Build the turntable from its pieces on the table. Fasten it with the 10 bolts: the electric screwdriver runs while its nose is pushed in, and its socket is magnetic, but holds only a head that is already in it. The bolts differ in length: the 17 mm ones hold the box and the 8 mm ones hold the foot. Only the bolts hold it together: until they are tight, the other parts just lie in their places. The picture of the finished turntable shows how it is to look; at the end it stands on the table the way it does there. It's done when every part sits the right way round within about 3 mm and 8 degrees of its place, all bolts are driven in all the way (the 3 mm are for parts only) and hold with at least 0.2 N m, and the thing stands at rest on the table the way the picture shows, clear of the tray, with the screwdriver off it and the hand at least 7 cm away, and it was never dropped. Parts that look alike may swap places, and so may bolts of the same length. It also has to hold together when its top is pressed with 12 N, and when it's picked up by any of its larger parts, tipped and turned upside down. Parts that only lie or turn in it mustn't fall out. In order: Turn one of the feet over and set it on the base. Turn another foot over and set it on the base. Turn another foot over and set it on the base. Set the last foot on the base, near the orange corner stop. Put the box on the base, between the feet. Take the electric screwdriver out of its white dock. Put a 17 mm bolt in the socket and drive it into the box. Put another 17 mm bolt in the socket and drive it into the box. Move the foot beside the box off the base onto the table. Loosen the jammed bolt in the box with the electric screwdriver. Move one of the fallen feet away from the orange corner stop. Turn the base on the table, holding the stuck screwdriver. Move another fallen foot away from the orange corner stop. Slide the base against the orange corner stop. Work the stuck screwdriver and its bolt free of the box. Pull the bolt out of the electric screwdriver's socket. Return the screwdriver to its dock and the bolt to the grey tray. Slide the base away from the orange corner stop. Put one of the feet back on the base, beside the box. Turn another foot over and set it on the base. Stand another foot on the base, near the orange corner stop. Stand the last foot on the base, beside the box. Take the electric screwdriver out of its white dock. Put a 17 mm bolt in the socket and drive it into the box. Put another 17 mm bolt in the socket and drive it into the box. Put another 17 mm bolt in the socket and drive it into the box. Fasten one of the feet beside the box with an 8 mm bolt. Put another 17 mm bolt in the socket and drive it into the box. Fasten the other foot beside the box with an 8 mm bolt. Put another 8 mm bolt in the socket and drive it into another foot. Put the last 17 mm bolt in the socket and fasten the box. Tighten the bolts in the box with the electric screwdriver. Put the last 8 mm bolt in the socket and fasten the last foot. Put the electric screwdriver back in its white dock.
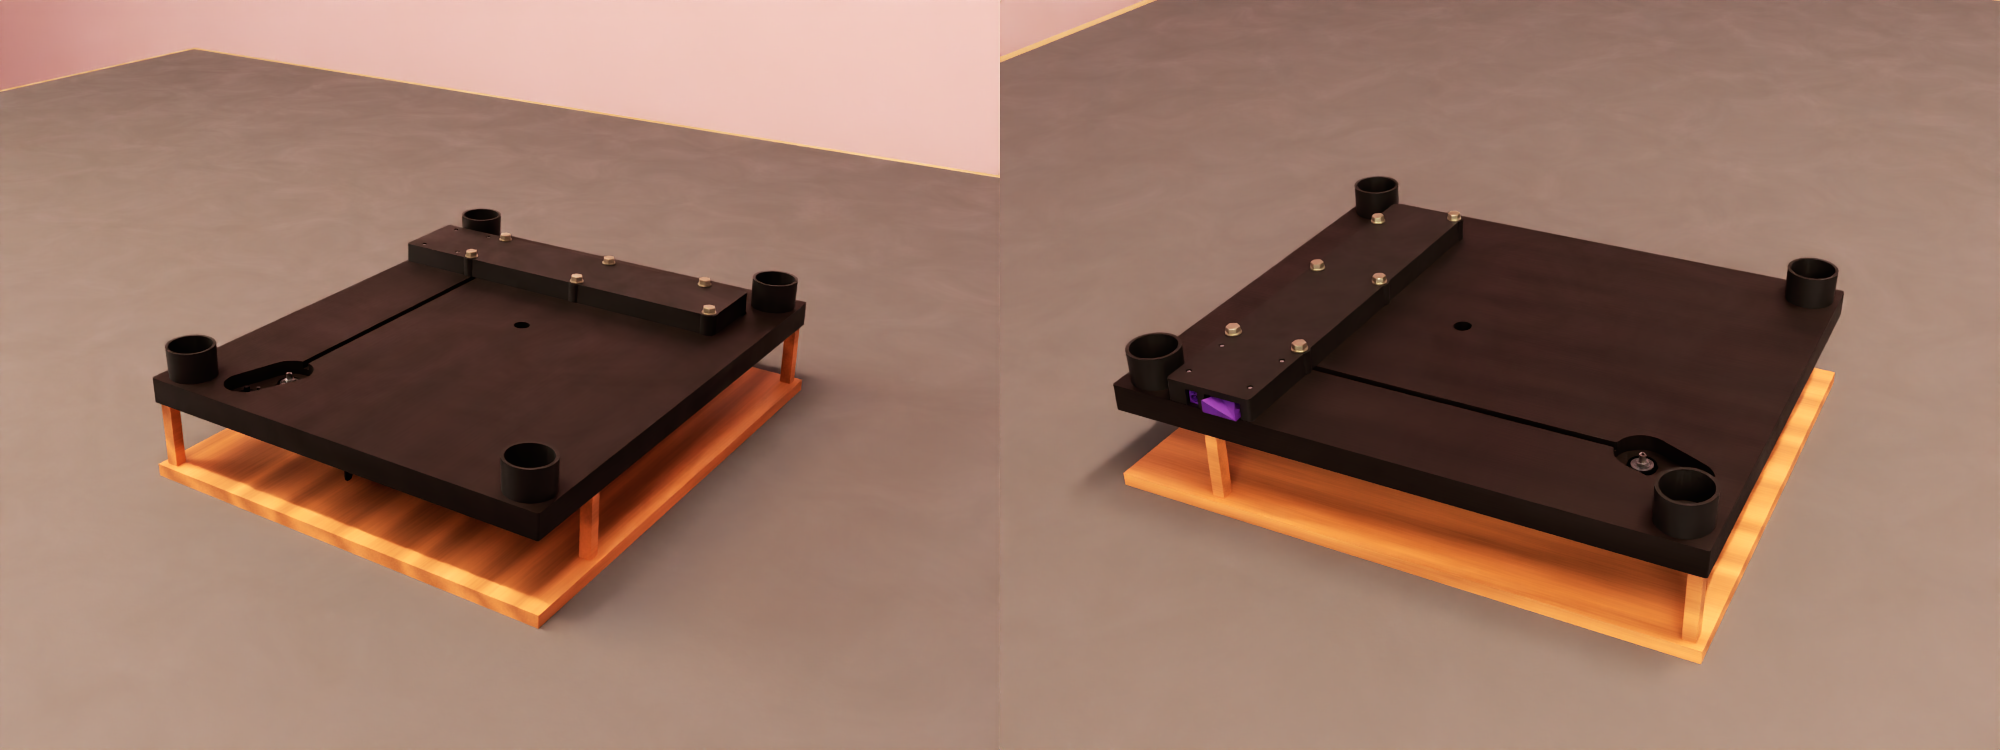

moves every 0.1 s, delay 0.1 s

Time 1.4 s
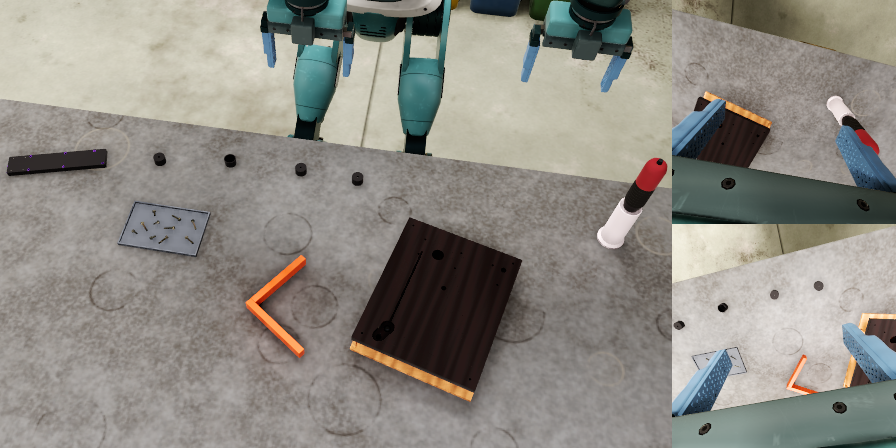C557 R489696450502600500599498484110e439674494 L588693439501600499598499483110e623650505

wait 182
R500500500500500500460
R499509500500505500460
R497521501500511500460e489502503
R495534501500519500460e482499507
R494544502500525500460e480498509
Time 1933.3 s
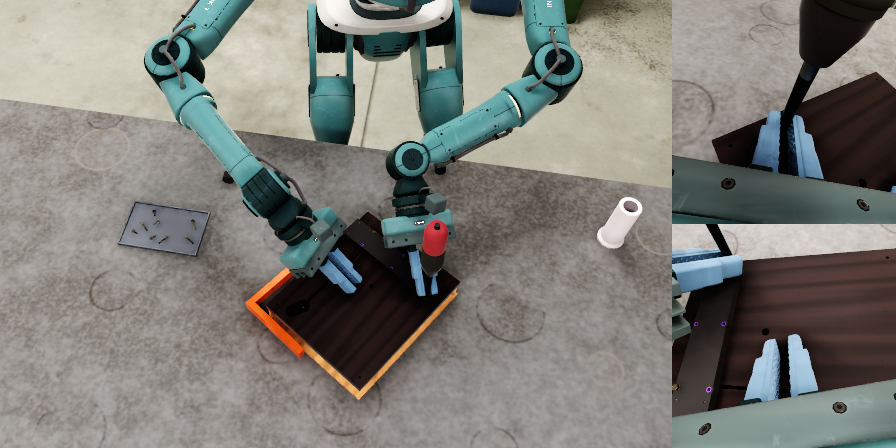C557 R509753383562568461449497414011e433709464 L540750375513552416401503486010e594711461

R494478490502508502500
R487485479505517505500
R481494468507525507500
R478499464508528507500
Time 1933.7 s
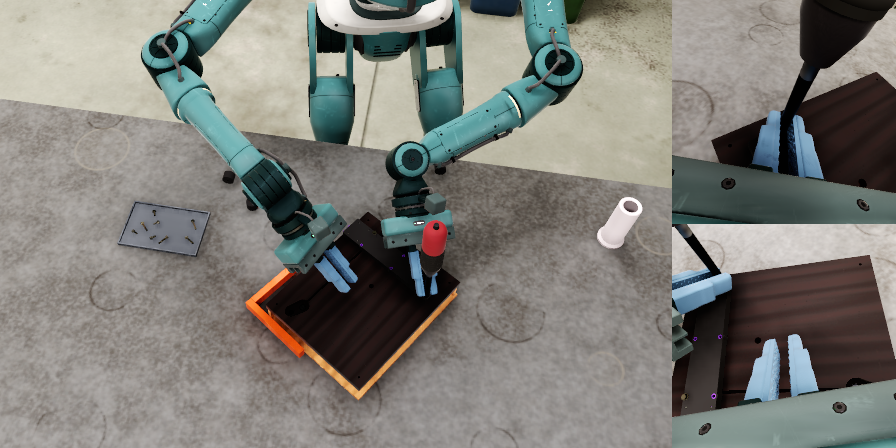C557 R505746377550574455434499425011e436703460 L540750375513552416401503486010e594711461

R477500467507528506500
R482506476505522505500
R491514486503513504500
R496517493501506502500
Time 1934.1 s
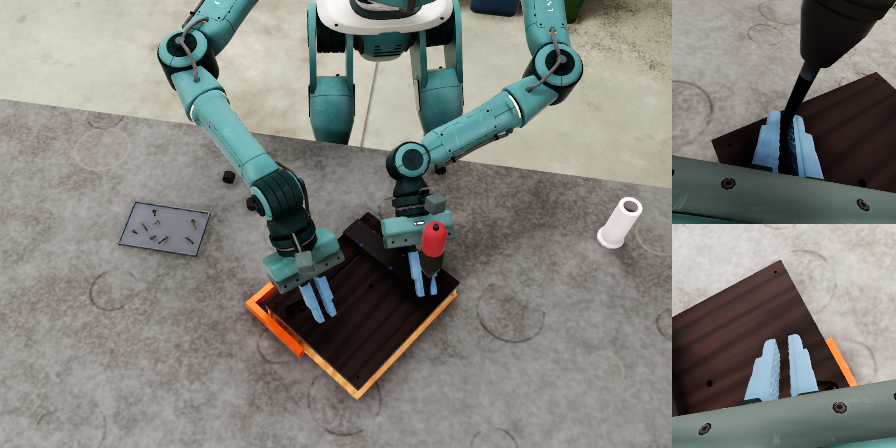C557 R497748364526582449412498453011e444700455 L540750375513552416401503487010e594711461

R499514497
R499511499
R500509500
R500508500
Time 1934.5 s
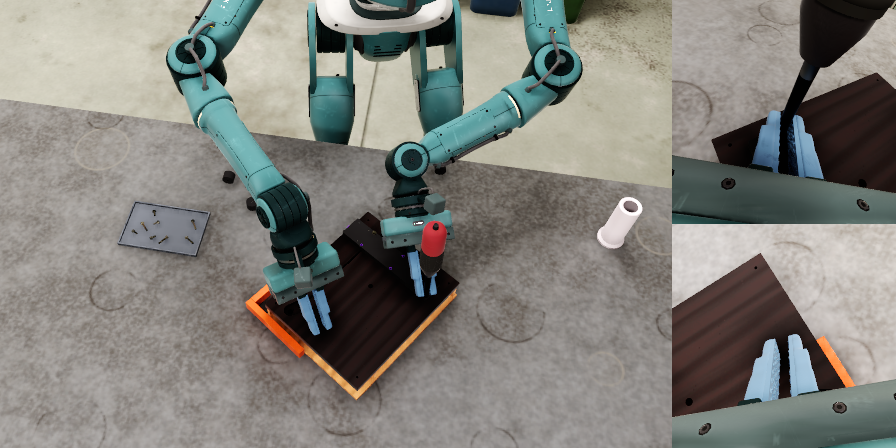C557 R497753363524582448410498456011e445701455 L540750375513552416401503487010e594711461

R499510500
R499513500
R499515500
R499516500502500501500
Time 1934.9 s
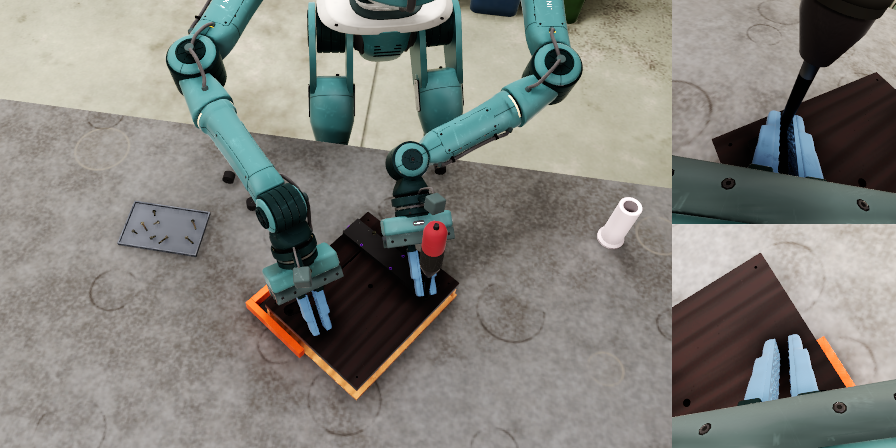C557 R496753363524581447410498456011e444702455 L540750375513552416401503487010e594711462

hold
hold
hold
hold
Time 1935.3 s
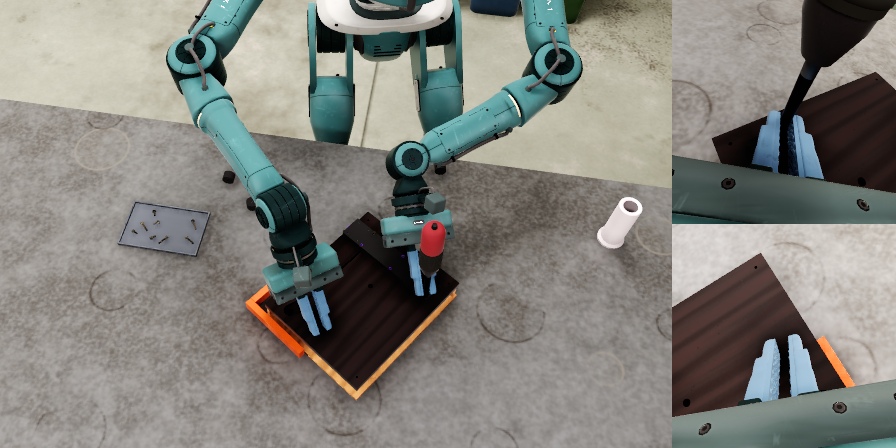C557 R496753363524581447410498456011e444702455 L540750375513552416401502487010e594712462

hold
hold
hold
hold
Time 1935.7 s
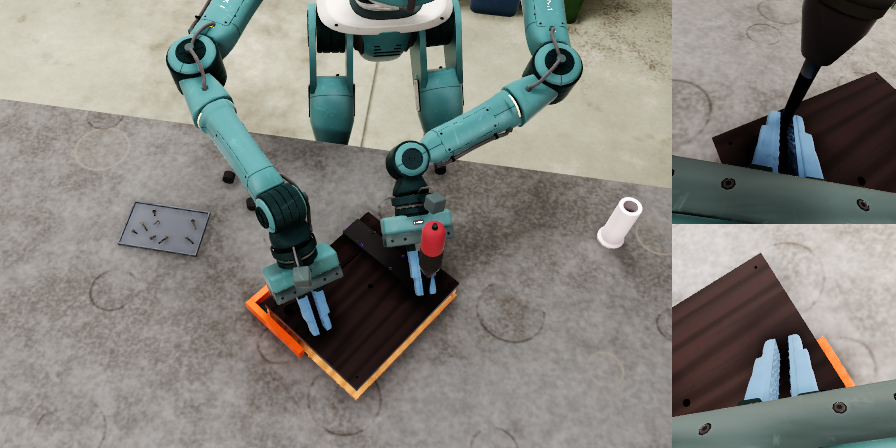C557 R496753363524581447410498456011e444702455 L540750375512552416401502487010e594712462

hold
hold
hold
hold
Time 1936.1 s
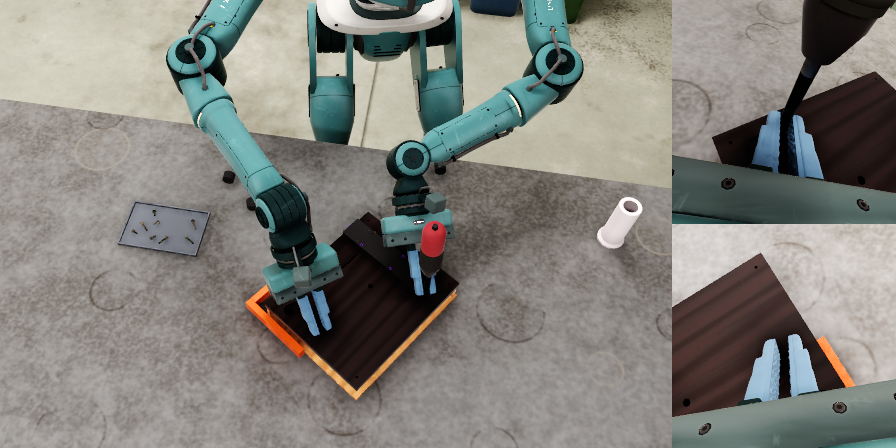C557 R496753363524581447410498456011e444702455 L540750375512552416401502487010e594712462

R500516500
hold
hold
L504504497500498501520
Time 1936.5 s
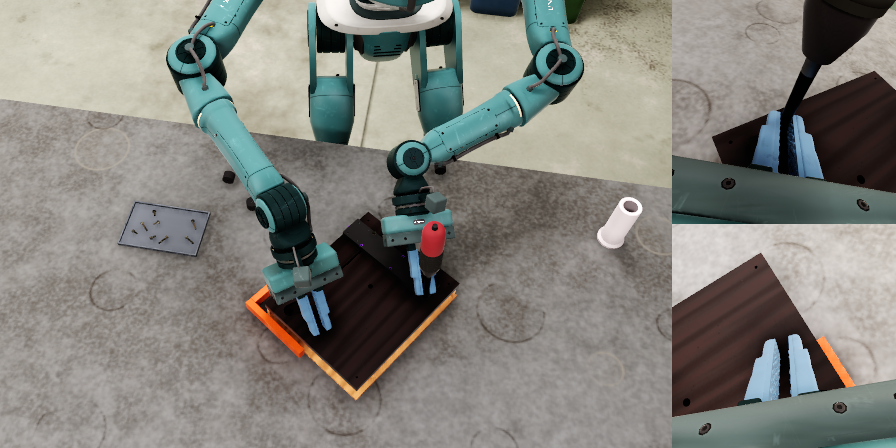C557 R496753363524581447410498456011e444702455 L540750375512552416401502487010e594712462

hold
L502504497
hold
hold
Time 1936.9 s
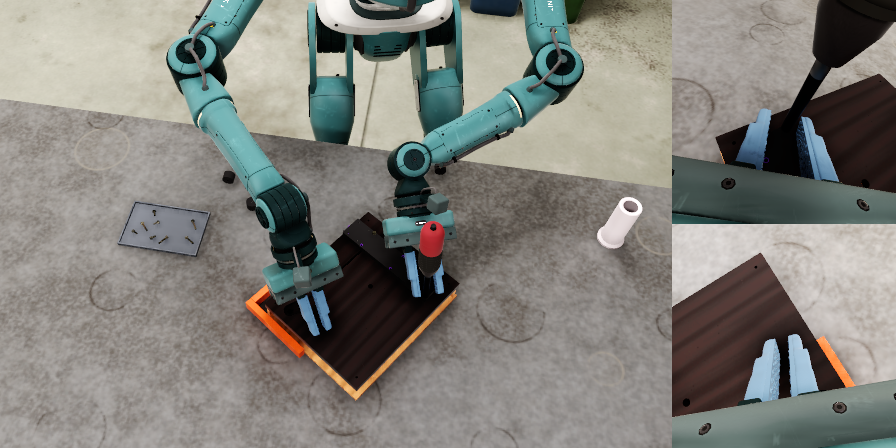C557 R496753363524581447410498456011e444702455 L541750375513552416401501485030e594712462

hold
L500501499501501500530
L499496504e504490498
L497490510500500500500e506482496
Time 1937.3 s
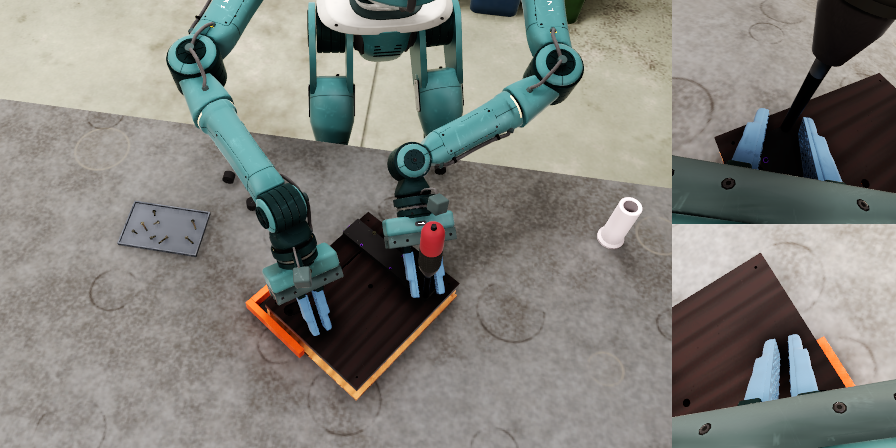C557 R496753363524581447410498456011e444702455 L541750375513553416401501486036e595712462

L496483512501501500500e507475494
L496478510502502499500e507468494
L496468506503504499500e507461495
Re504502499 L495458504505507499500
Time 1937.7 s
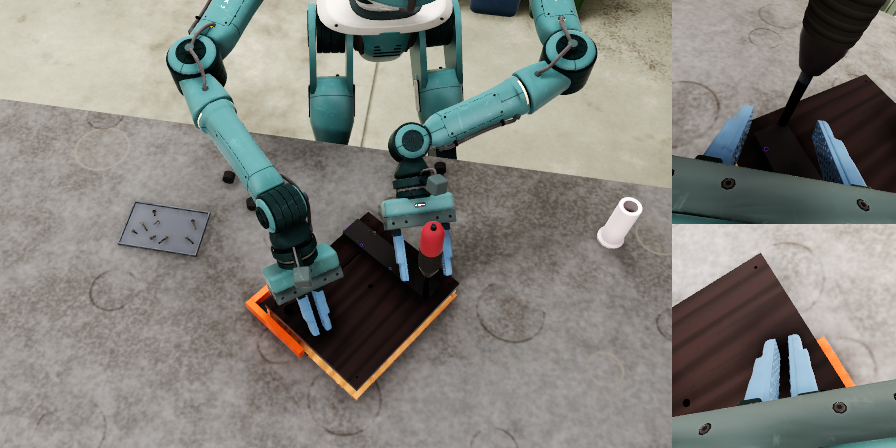C557 R496753363524581447410498456011e444703455 L539741381511553416401502488060e598697459

L494451502506508498500
L494450500505508498500
L495457499505506498500
L498462496504504499500
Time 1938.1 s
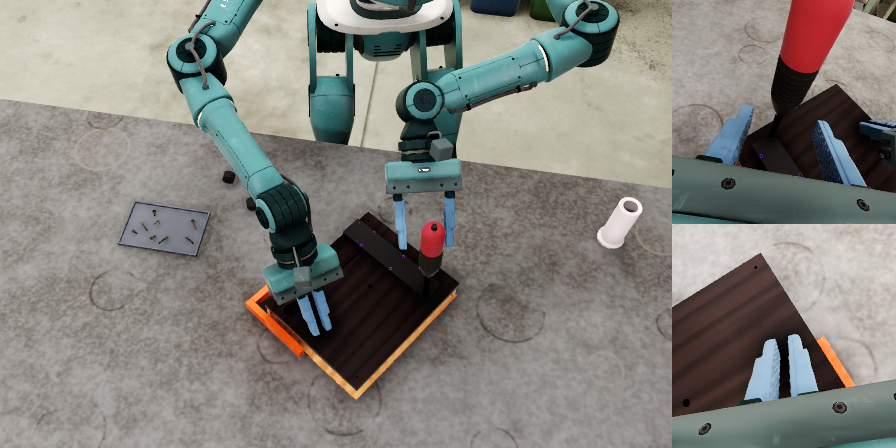C557 R496753363524581447410498456011e444701455 L537719382503559419400505500060e601683459

L498466493502503500500
L498469491501502500500
L499473491
L500480492
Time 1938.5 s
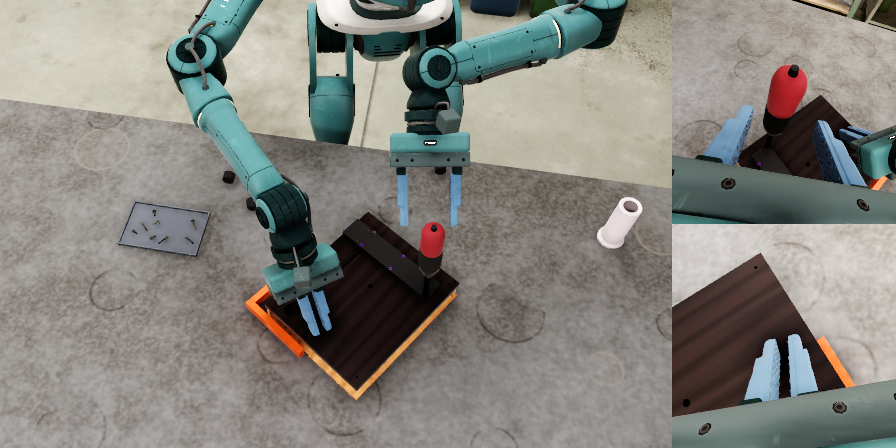C557 R496753363524581447410498456011e444701455 L536703380500562421400505505060e599676460

L501489493
L500497496
hold
hold
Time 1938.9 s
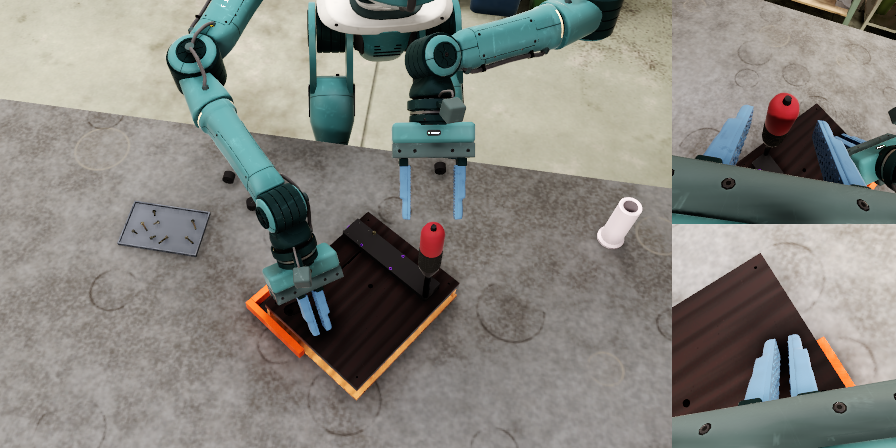C557 R496753363524581447410498456011e444701455 L536699378500562421400505505060e598675460

hold
hold
hold
hold
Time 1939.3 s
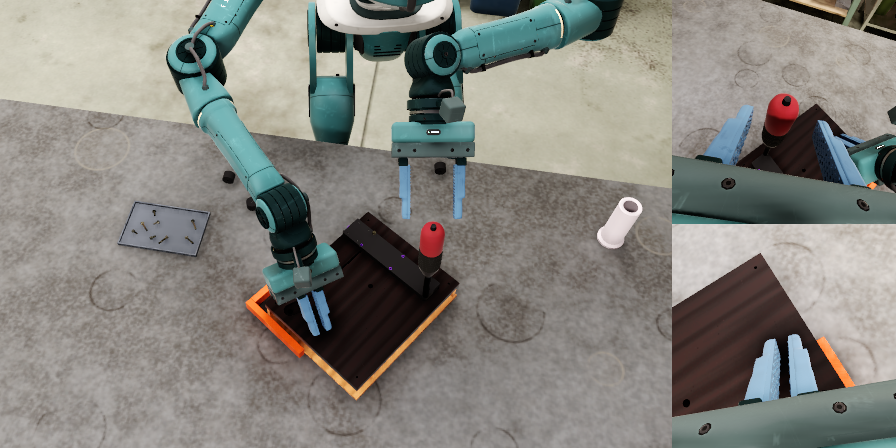C557 R496753363524581447410498456011e444701455 L536699378500561421400505505060e598675460

hold
hold
hold
hold
